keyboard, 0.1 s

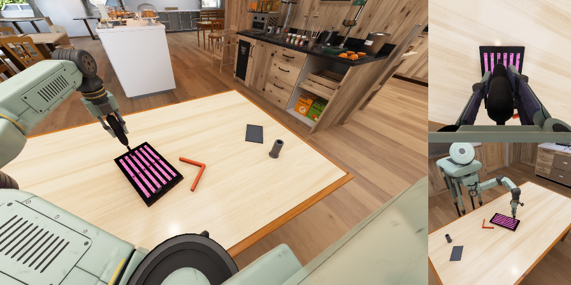R -387 372 439, 0 100 0, 68 0 74, 31. Base. Head -26 45. Camera 551, 0 71 71, 100 0 0

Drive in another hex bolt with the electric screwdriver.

> f1 s1 x30
